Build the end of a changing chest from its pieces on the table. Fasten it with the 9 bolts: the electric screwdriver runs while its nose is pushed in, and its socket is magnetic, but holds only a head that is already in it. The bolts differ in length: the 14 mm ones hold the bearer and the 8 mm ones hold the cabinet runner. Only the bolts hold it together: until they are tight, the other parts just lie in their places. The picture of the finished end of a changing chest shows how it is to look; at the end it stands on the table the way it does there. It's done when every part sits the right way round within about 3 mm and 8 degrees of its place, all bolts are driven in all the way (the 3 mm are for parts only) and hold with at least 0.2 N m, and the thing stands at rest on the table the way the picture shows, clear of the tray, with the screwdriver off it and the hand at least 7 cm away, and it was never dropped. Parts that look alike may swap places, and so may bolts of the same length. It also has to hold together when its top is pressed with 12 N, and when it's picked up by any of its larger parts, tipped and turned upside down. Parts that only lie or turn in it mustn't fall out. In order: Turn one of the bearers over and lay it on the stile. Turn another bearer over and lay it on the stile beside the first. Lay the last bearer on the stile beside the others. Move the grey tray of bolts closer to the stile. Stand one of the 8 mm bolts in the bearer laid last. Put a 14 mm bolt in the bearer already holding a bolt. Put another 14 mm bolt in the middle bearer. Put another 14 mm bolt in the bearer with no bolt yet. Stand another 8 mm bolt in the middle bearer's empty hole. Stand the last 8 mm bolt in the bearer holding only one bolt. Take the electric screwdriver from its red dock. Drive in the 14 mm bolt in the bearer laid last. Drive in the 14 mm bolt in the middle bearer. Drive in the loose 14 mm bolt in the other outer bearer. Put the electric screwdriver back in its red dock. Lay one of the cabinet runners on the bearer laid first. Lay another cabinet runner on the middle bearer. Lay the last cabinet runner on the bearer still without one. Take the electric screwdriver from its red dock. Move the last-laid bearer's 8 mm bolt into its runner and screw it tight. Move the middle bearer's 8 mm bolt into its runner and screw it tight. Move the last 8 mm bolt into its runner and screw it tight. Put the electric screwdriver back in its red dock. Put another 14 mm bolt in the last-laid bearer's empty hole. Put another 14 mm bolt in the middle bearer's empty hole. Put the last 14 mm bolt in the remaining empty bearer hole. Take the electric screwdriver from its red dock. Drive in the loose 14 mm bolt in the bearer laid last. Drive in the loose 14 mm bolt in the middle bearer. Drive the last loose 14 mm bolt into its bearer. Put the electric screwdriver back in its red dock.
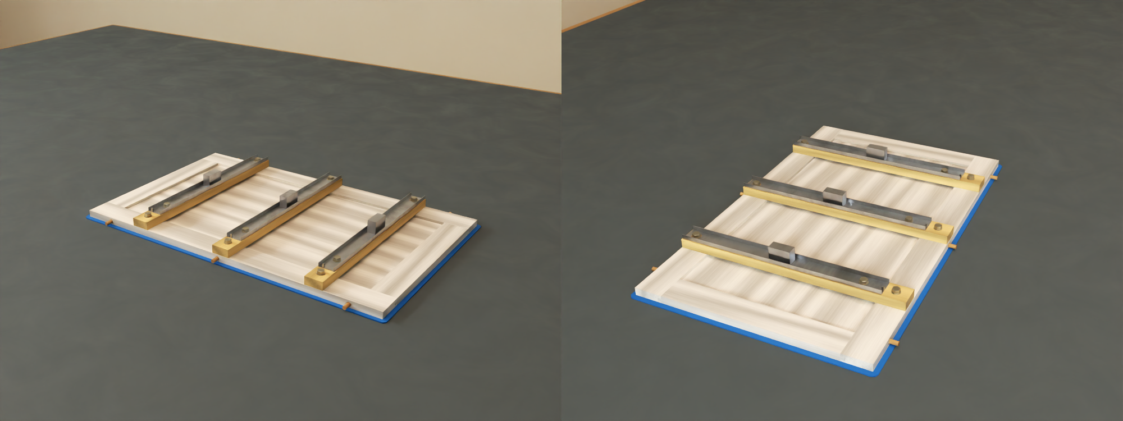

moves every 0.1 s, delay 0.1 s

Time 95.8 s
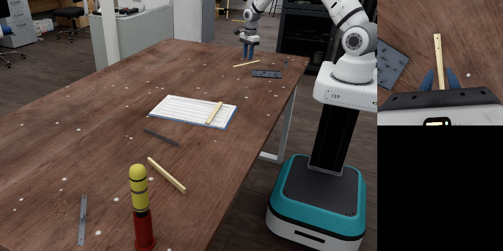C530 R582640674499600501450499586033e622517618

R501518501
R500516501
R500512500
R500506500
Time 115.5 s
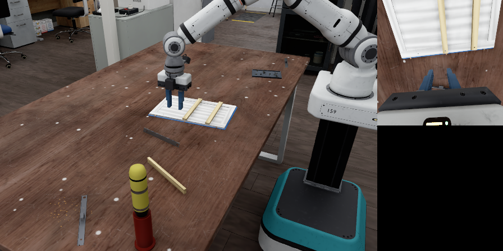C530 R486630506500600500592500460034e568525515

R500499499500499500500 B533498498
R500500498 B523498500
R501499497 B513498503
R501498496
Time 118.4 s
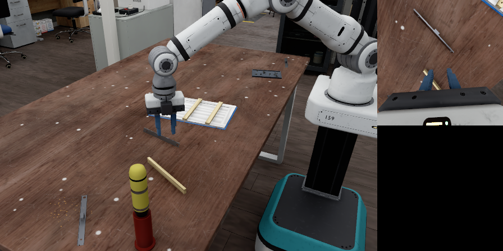C530 R481628457501600501597499524034e562530483

R502506452499478500500
R501509459499481500500
R501510468500485500500
R500511481500491500500
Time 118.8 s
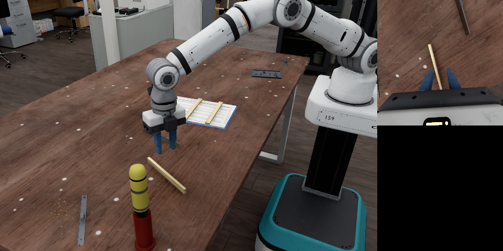C530 R482630438500600500585500553034e561537473

R500509489500495500500
R499505496
hold
hold
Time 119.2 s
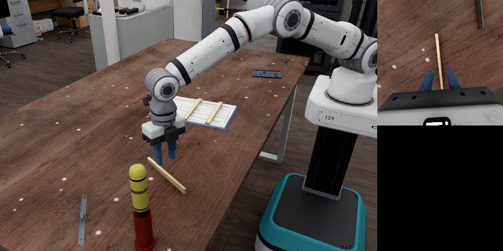C530 R482634432500600501579499561034e561542470

hold
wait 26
R500500500500500500506
R498505499
R494512497
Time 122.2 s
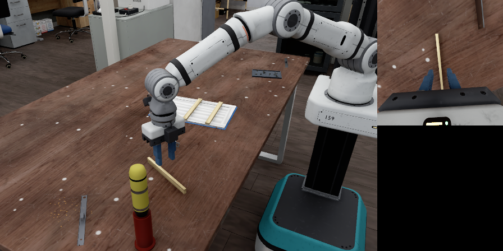C530 R482634432500600501579499561034e561542470

R492519496
R494523496
R496521498
R498516499
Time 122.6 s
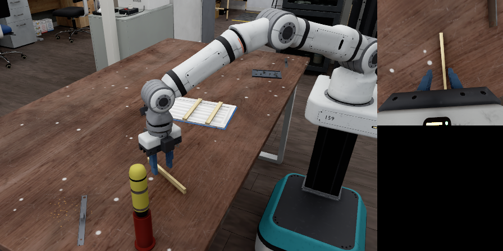C530 R479641431501600501579499561040e558549468

R498509499
R498502498
R498500497
R497500498
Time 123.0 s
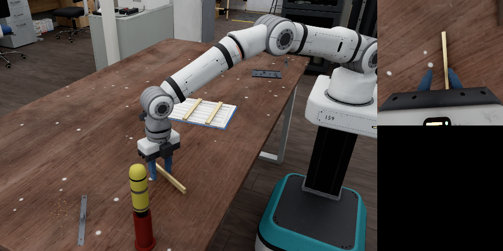C530 R478645430500600501579499561040e557554468

R496500498
R496500498
R499499498
R504498498
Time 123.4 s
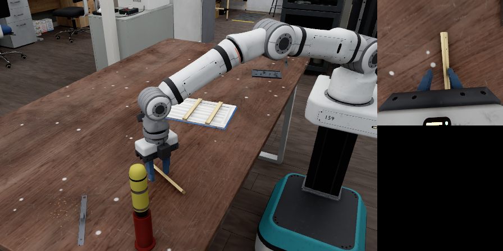C530 R477645429500600501579499561040e557556467

R508495499
R510493500
R508494500
R505497500
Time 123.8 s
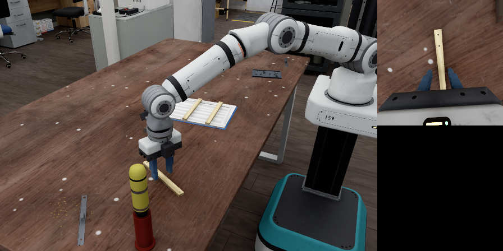C530 R480643429500600501579499561040e558552467

hold
hold
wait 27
R499501501499500500494
R498506504
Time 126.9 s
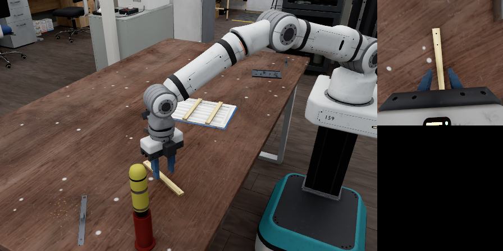C530 R481643429500600501579499561040e559550467

R496511506
R497512505
R499509502
R500505500
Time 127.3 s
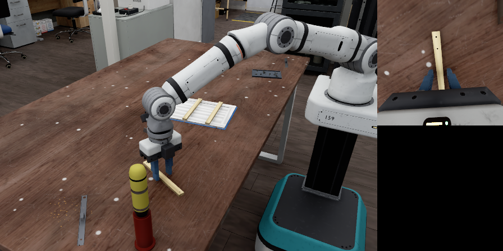C530 R479646430501600500579500561034e557553468

hold
hold
hold
hold
hold
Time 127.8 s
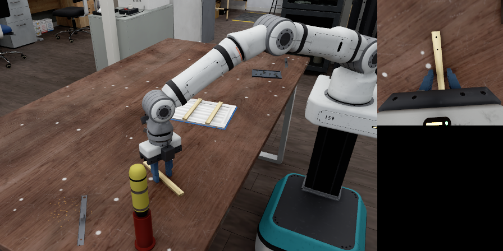C530 R479647430500600500579500561034e557553468

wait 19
R501500501500500500466
hold
R500500500
hold
hold
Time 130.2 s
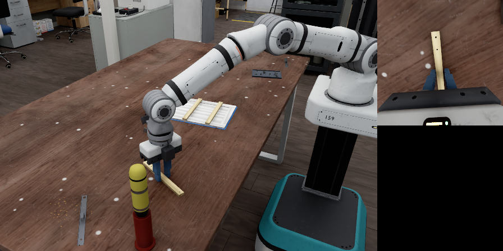C530 R479648430500600500579500561017e557553468

hold
R500499501
R500493505500501500500
R500485511500502500500
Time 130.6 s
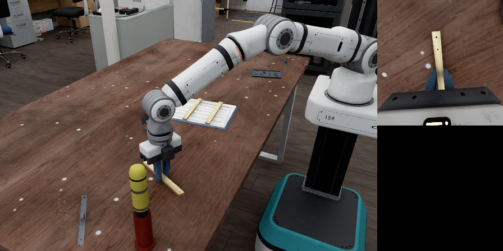C530 R479648430500600500579500561016e557553468

R500480526500506500500
R500481541500510500500
R499484552500512500500
R499487555500513500500
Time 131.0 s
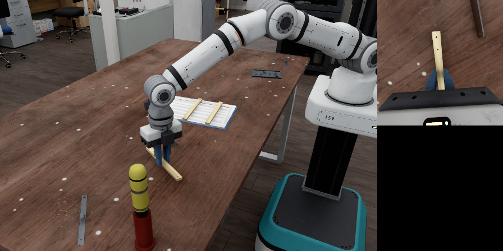C530 R479640443500600500585500552016e558544473

R499491556501514500500
R500493556501514500500
R503495555501514499500
R506497555500514499500
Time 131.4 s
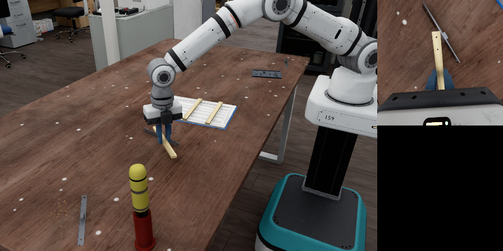C530 R479637466500600500594500535016e558534485

R504498555500515500500
R501497555500515500500
R500497555501515500500
R501499557501515500500
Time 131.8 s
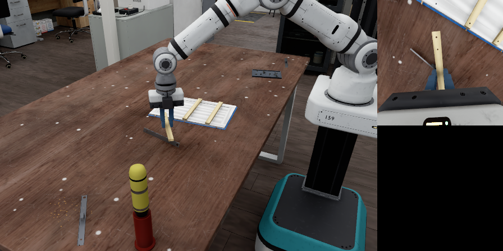C530 R480636488501600499599499515016e559529497

R503501558500515500500
R503503558500515500500
R503503557500515500500
R502502556501515500500
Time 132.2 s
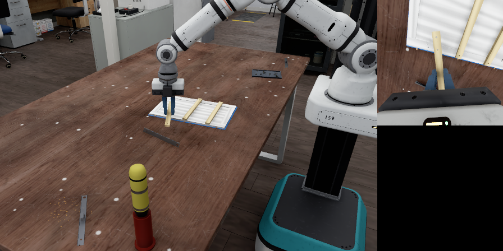C530 R481636512501600499600499493016e559527509

R501504554501515500500
R501508552501515500500
R501511547500513500500
R501510540500511501500
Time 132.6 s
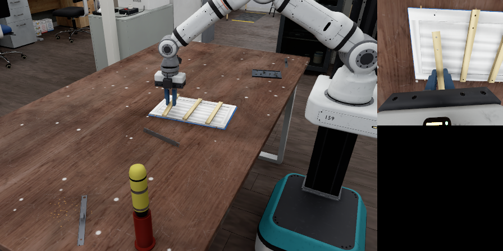C530 R482639534501600500596499472016e559528521

R501510528500507500500
R502511517501504500500
R501508508501502500500
R501504503
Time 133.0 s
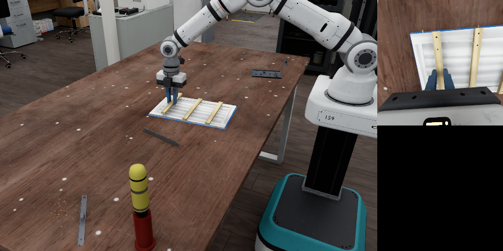C530 R482643544500600500593500464016e558532528

hold
hold
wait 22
R499500499
R499501499500501500500
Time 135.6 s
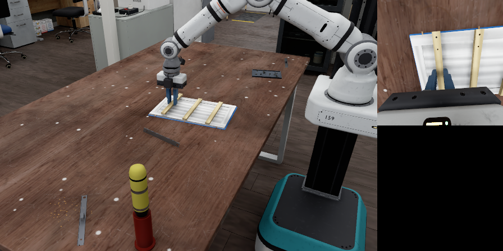C530 R483644545500600500593500463016e558533528

R499502499
R500502499
R500502499
hold
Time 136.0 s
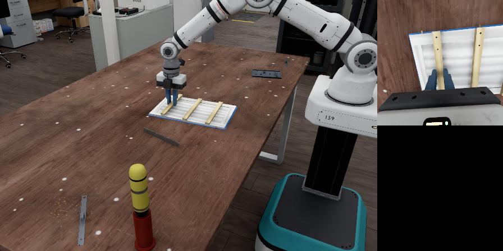C530 R482645544500600500593500462016e557533528

hold
R500500501
hold
R500501501
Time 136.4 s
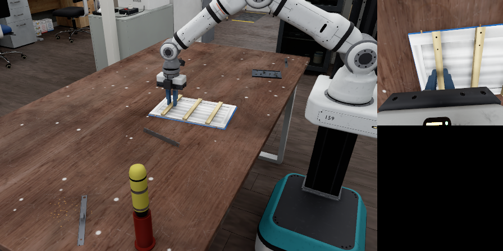C530 R482645544500600500593500462016e557533528

R500502500
R500502500
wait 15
R500500500500500500518
hold
